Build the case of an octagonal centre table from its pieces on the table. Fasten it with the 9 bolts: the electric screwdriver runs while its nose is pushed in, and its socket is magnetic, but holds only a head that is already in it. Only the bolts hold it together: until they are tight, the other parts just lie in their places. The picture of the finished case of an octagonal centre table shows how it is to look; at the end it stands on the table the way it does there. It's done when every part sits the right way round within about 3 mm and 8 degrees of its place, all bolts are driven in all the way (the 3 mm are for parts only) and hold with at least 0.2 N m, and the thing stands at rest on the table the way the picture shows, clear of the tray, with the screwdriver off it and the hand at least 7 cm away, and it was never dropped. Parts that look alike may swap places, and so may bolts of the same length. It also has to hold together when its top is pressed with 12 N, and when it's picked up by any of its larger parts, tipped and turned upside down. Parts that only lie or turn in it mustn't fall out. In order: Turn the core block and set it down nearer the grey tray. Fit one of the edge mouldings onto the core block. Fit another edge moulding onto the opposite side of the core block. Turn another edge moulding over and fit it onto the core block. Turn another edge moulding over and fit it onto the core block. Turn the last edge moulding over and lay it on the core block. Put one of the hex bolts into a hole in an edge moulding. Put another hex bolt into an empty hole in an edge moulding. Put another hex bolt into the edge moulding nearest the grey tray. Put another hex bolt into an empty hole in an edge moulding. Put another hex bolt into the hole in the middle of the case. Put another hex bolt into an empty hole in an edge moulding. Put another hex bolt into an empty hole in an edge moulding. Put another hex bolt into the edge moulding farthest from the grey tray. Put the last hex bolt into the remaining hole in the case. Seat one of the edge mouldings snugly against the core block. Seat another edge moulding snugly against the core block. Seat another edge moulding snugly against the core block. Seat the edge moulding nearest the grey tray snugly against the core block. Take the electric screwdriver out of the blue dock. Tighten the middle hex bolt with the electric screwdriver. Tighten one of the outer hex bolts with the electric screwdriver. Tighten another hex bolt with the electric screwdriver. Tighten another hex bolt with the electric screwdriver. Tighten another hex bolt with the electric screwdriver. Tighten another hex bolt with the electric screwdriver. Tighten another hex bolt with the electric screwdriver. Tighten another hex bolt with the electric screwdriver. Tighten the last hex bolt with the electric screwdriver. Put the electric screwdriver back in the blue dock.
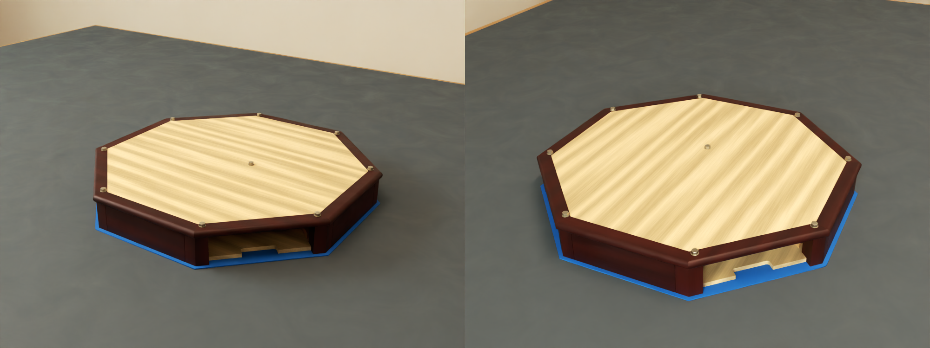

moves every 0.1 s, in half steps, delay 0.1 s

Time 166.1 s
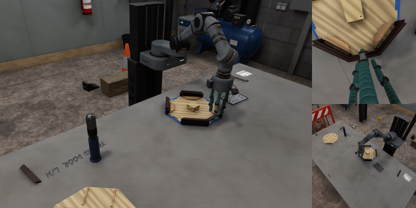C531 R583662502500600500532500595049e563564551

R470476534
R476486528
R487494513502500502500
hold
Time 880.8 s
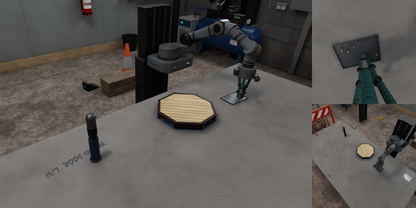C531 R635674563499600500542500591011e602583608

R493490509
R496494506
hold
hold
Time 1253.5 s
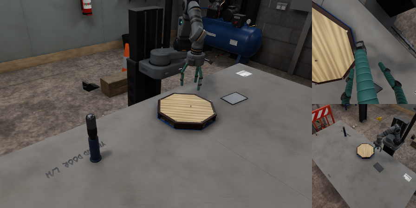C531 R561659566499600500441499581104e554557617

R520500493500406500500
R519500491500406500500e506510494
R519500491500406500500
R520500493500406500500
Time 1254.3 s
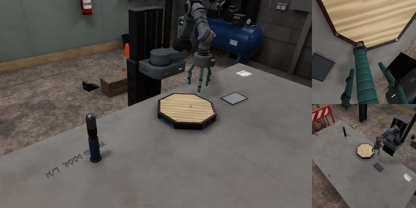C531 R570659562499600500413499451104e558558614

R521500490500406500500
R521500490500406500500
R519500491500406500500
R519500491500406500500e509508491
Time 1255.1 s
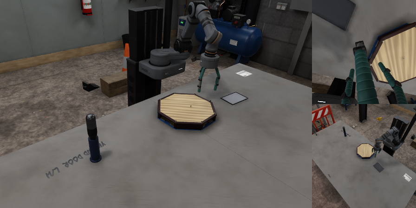C531 R579659558499600500538501408104e562560609

R520500493500406500500
R520506493500412500500
R514516493500430498500
R510526495500452498500e507514489
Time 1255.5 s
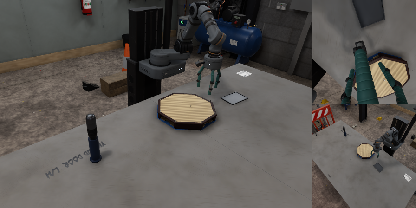C531 R583660556499600500588501452104e564560606

R506534498500470500500
R504538500500484500500
R502540498
R502534498498498500500
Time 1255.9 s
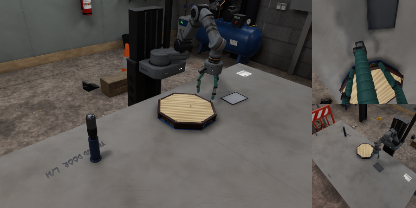C531 R584667556499600501596501472104e566563603

R500516500
R500504502
hold
hold
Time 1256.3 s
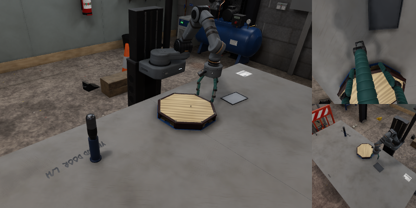C531 R585671556499600500596501472104e567565602

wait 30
R498500496
R496502494
R494502494
R494500496
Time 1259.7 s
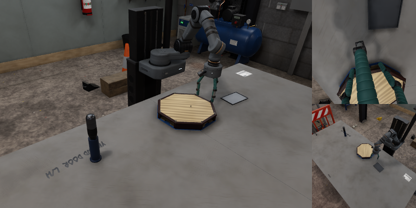C531 R584671555499600500596501472104e566565601

R496500496
R498500496
R498500496
R498500496
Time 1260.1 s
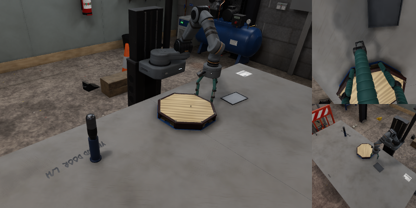C531 R583671554499600500596501472104e566565601

R498500498
hold
R498500498
hold
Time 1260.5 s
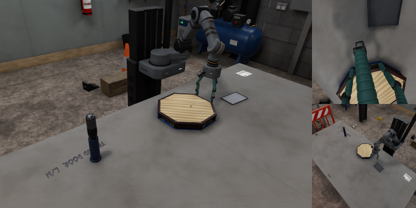C531 R583671554499600500596501472104e566565601

hold
hold
hold
hold
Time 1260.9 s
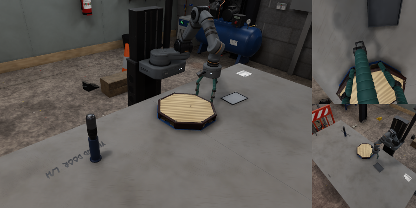C531 R583671554499600500596501472104e566565601

hold
hold
hold
hold
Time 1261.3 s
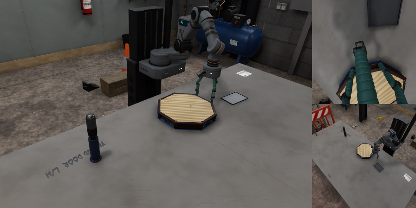C531 R583671554499600500596501472104e566565601

hold
hold
hold
hold
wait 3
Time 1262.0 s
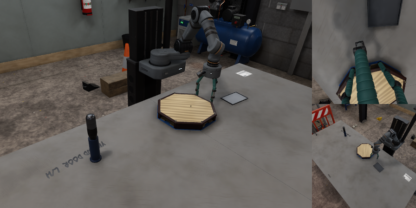C531 R583671554499600500596501472104e566565601

hold
hold
hold
hold
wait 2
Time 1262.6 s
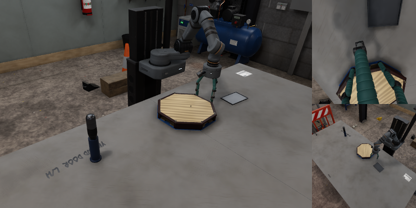C531 R583671554499600500596501472104e566565601

hold
hold
hold
hold
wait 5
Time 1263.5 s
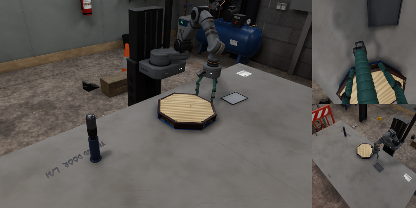C531 R583671554499600500596501472104e566565601

hold
hold
hold
hold
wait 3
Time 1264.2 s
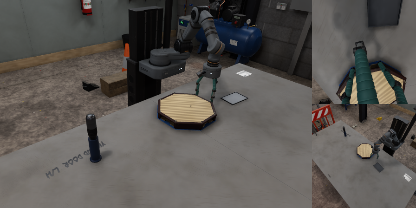C531 R583671554499600500596501472104e566565601

hold
hold
hold
hold
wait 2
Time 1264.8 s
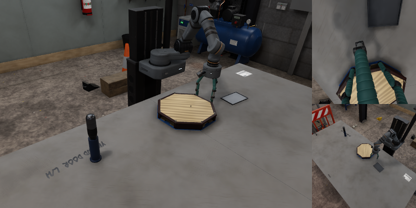C531 R583671554499600500596501472104e566565601

hold
hold
hold
hold
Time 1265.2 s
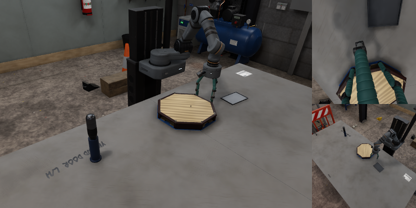C531 R583671554499600500596501472104e566565601

hold
hold
hold
hold
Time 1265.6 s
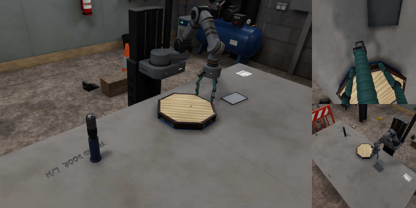C531 R583671554499600500596501472104e566565601

hold
hold
hold
hold
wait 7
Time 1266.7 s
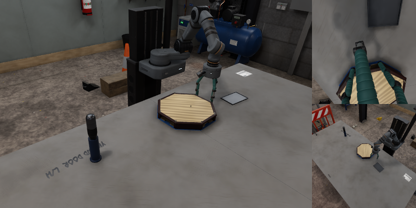C531 R583671554499600500596501472104e566565601

hold
hold
hold
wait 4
R502494502
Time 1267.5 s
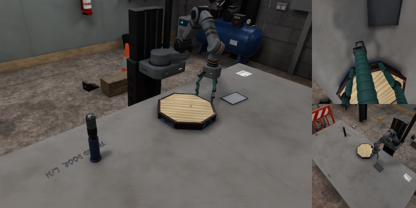C531 R583671554499600500596501472104e566565601

R507488508
R509472507
R504458506
R502456500
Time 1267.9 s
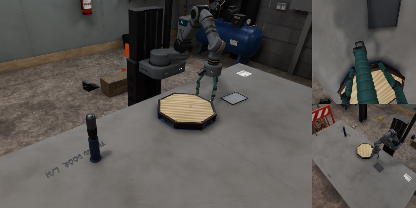C531 R584668555499600500596501472104e566563603

R500464500
R500478500
hold
hold
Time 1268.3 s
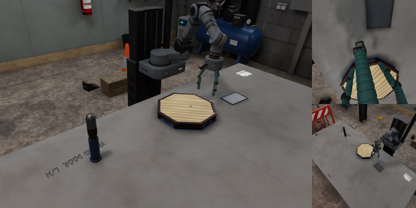C531 R584660555499600500596501472104e565561605

hold
hold
hold
hold
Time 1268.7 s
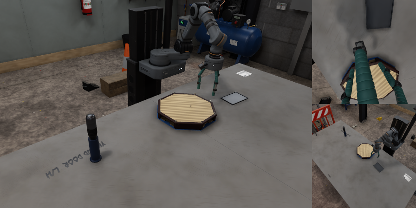C531 R584660555499600500596501472104e565561605

R500498500
R500488500
R500476500e500478500
R500466500e502464498
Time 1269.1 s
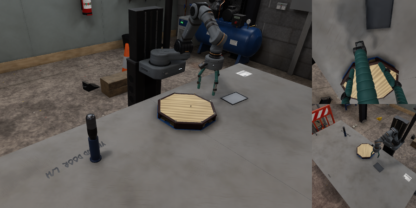C531 R584659555499600500596501472104e565561605

R500458500e502454498
R500452500e500448498
R500444500e500442498
R500436500e500436500
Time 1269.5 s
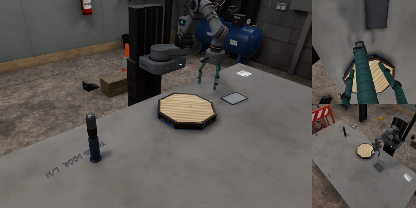C531 R584649555499600500596501472104e565551605

R498432500e502430500
R498430500e506426498
R500428498502500498500e510424497
R500430500e516420497
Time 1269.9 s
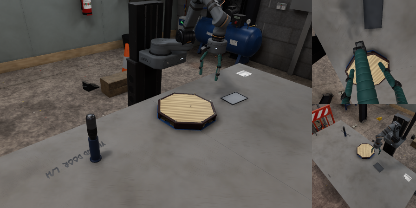C531 R584634555499600499596501472104e563537605

R500434500e520416499
R500440500e524414496
R500446500e528414496
R500454500e530418496
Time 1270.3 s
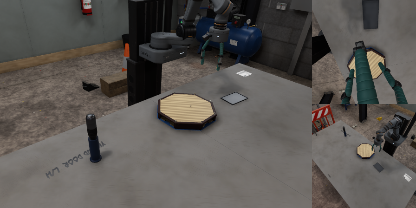C531 R584620555499600500596501472104e561526606

R498462500e530424496
R498472500e530434496
R500484500e528450498
Re526466498
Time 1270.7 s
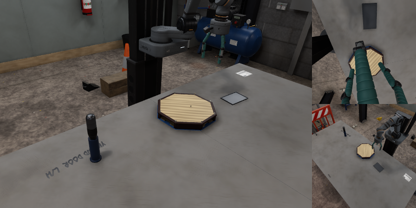C531 R584611555499600500596501472104e562516605

Re520480501
hold
hold
hold
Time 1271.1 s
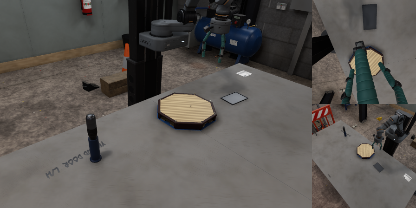C531 R584611555500600501596500472104e564512605

hold
hold
hold
hold
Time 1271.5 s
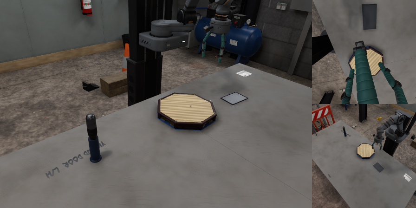C531 R584611555500600500596500472104e564512605

B500495500
B500487500
B500477500
B500468500
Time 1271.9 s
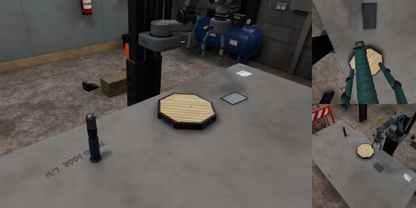C531 R583611554499600500596501472104e562512604

B500459500
B500452500
B500446500
B500441500
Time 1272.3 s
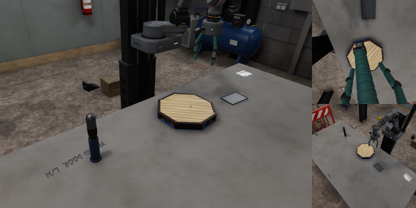C531 R570611543500600500596501472104e550512592

B500436500
B500433500
B500432500
B500432500
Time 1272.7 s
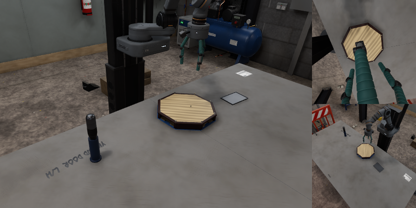C531 R549611525500600500596500472104e529512574

B499434500
B499436500
B501440500
B501444500
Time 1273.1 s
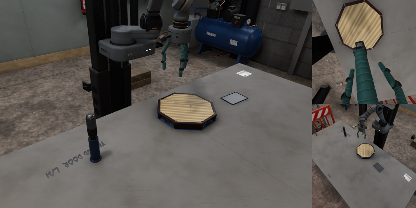C531 R526610505500600500596500472104e506512555

B499451500
B499458500
B500466500
B500475500
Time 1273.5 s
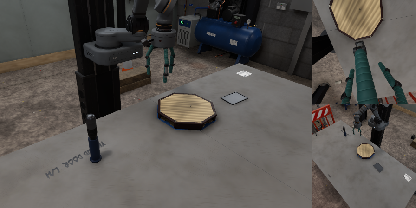C531 R509610491500600501596500472104e490512541

B500484500
hold
hold
hold
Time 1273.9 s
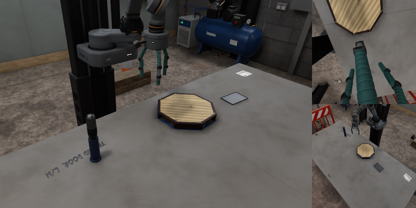C531 R504610485500600501596500472104e484512535

hold
hold
hold
R500500500
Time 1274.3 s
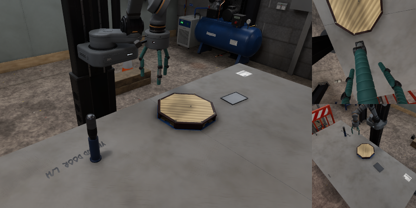C531 R504610486500600500596500472104e484512536

hold
hold
hold
hold
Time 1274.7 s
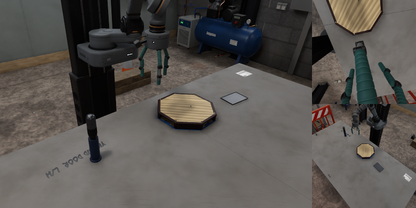C531 R504611486500600500596500472104e484512536

hold
hold
R496500494500504500497
R485500481500514500500
R469500464500528500493
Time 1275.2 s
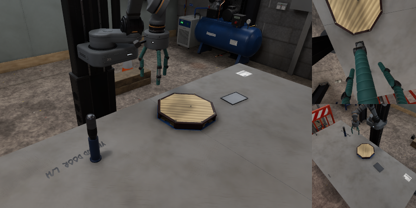C531 R503610485500600500595500470101e484512535

R454502443500542500500
R445502430500552500495
R440500424500556500500
R438500422500556500495
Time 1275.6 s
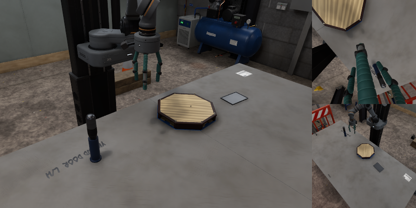C531 R493611472500600501580501440091e481514527

R438500424500556500500
R438500426498556500494
R438500426498556500500
R436502426500558500495
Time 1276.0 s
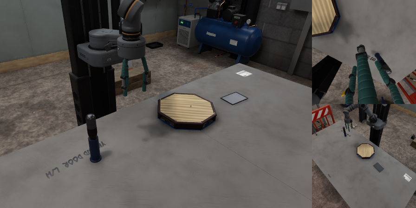C531 R479611456500600501547501412079e475517513

R436502424498558500500e469532438
R438502424498556500495
R438500426498556500500
R438500426498556500495
